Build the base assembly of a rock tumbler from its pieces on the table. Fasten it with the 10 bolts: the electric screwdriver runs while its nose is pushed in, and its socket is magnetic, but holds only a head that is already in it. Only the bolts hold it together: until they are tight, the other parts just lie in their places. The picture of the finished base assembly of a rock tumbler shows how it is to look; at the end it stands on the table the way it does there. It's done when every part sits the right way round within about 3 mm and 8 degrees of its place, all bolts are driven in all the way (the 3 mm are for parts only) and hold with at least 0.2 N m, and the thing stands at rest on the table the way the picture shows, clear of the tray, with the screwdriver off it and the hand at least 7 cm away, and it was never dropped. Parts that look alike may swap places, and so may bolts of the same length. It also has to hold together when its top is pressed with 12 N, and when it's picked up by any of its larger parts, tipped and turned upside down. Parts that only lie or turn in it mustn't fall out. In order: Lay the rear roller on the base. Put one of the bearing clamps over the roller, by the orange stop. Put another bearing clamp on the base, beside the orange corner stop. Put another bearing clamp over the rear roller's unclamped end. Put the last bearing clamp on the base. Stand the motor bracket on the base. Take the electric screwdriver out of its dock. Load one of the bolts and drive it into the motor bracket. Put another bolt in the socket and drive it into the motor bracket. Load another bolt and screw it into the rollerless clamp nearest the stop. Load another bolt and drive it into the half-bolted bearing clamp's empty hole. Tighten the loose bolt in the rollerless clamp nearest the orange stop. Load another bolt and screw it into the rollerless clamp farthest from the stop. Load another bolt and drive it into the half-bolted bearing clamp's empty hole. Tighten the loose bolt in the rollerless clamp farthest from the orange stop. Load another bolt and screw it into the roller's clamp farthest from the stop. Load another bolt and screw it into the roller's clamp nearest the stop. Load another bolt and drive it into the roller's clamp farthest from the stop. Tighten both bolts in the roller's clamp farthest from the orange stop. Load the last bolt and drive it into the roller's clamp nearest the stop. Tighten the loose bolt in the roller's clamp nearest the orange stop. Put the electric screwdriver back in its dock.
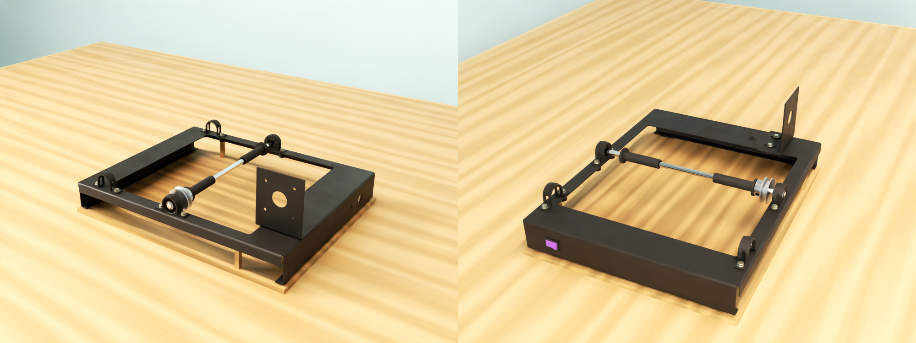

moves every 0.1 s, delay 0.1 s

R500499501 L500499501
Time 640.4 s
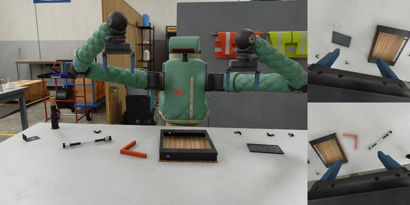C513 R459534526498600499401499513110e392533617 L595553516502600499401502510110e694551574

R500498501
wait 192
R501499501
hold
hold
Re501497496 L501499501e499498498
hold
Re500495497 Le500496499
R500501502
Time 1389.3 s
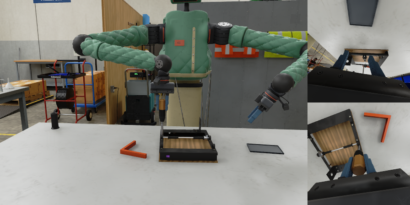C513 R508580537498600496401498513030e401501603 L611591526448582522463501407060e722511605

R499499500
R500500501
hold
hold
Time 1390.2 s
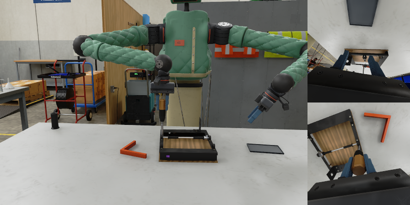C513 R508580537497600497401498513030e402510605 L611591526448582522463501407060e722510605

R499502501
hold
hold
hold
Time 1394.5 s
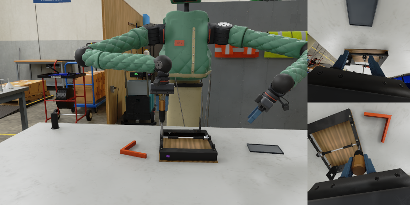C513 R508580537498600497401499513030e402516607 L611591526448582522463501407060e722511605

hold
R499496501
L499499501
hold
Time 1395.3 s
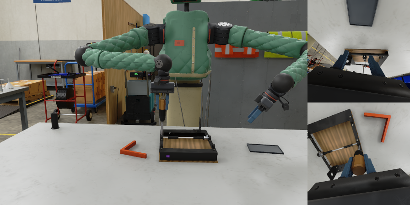C513 R508580537498600497401498513030e402516606 L611591526448582522463501407060e722511605

R499499501
hold
hold
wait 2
R501498502499500501500
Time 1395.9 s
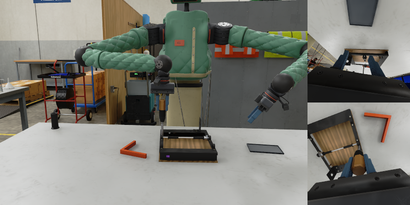C513 R508580537498600497401498513030e402516606 L611591526448582522463501407060e722511605

R503498503498500503500
R500498504498500500500
R494497504497500495500
R494496503498500497500
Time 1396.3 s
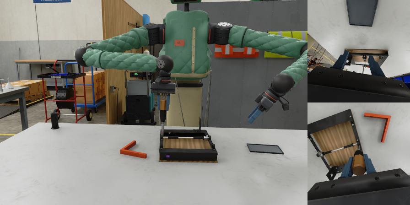C513 R508580538499600493401500513030e401517608 L611591526448582522463501407060e722511605

R502496503498500503500
R503497502499500503500
R497497502500500497500
R496497501500500497500
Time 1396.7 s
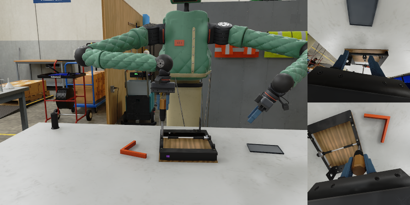C513 R508579538498600492401499513030e400516608 L611591526447582522463501407060e722511605

R502498502500500503500
R502497501500500503500
R496496501500500497500
R494496501
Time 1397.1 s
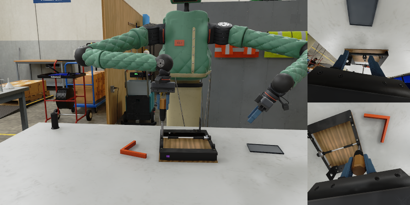C513 R508579538498600493401499513030e400516608 L611591526448582522463501407060e722511605

R499496501499500499500
R502496501499500502500
hold
R500498501
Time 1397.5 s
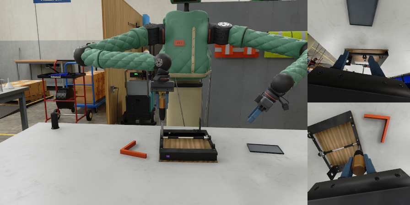C513 R508578538498600492401499513030e400516608 L611591526448582522463501407060e722511605

hold
hold
R499497501
R499490501500500500500
R499481500
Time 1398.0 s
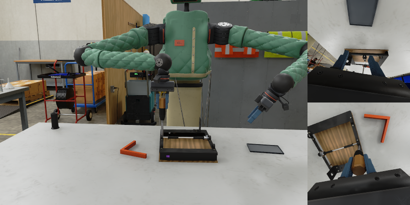C513 R508577538498600492401499513030e400515608 L611591526448582522463501407060e722511605

R498478492502500500500
R497481482504500500500
R498494477505500499500
R499507479505500499500
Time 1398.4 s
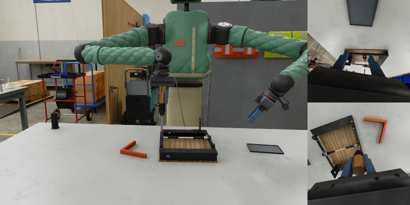C513 R508571532498600497401499513030e403512604 L611591526448582522463501407060e722511605

R498513486503500500500
R498511491502500500500
R499506497501500500500
hold
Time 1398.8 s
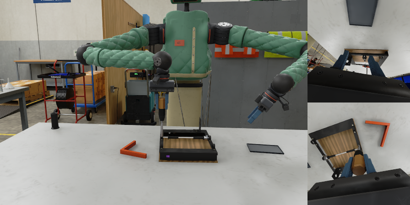C513 R507577527499600501401498513030e406515602 L611591526448582522463501407060e722511605

R499498501
hold
hold
hold
hold
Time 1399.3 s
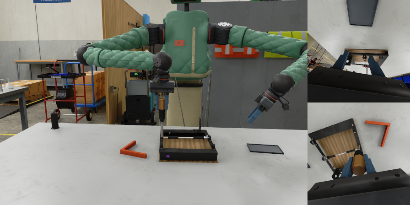C513 R507577527498600501401498513030e406515602 L611591526448582522463501407060e722511605

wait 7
R499499502
R499502502
R500504502
R500504501
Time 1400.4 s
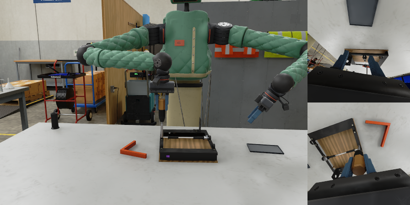C513 R507578527498600501401498513030e406515602 L611591526448582522463501407060e722511605

R500503501
R500503502
R500503503
R499503503
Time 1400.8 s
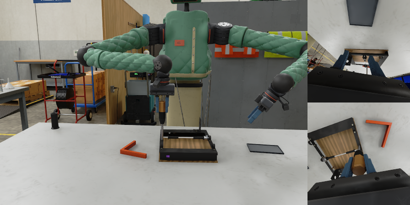C513 R508580527498600501401498513030e406516602 L611591526448582522463501407060e722511605

R498503502
R497502501
hold
R498502500
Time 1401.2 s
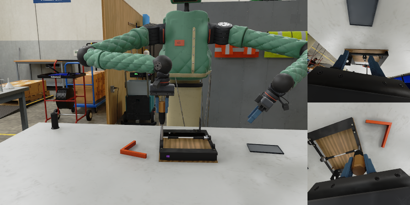C513 R507580527499600501401498513030e406516602 L611591526448582522463501407060e722511605

R499501500
R500501500
R501501501
R500501502
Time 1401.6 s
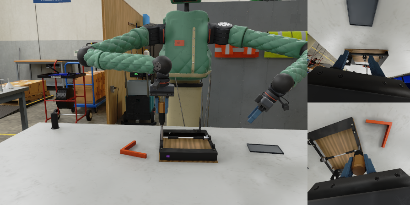C513 R507581527498600502401498513030e407516602 L611591526448582522463501407060e722511605

R499502502
hold
hold
hold
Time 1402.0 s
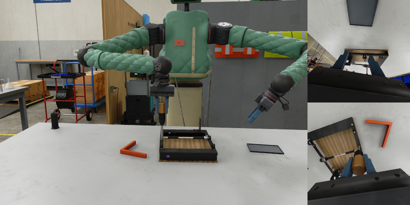C513 R507581527498600502401498513030e407517602 L611591526448582522463501407060e722511605

hold
R499502501
hold
hold
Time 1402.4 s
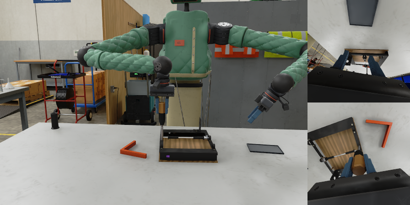C513 R507581527499600502401498513030e406517602 L611591526448582522463501407060e722511605

hold
hold
hold
R499502501
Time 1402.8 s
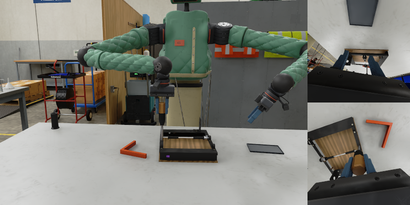C513 R507581527498600502401498512030e407517602 L611591526448582522463501407060e722511605

hold
hold
hold
R499502502
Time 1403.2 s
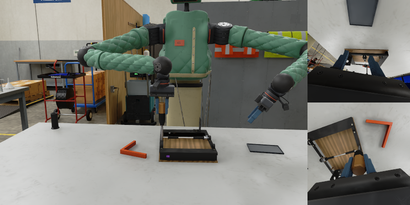C513 R507581527498600502401498513030e407517602 L611591526448582522463501407060e722511605

hold
hold
hold
hold
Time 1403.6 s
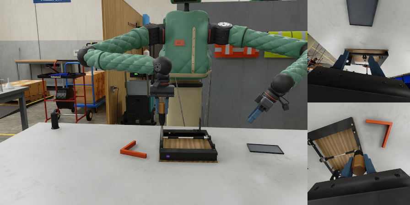C513 R507581527498600502401498513030e407517602 L611591526448582522463501407060e722511605

hold
hold
hold
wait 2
Re506510499
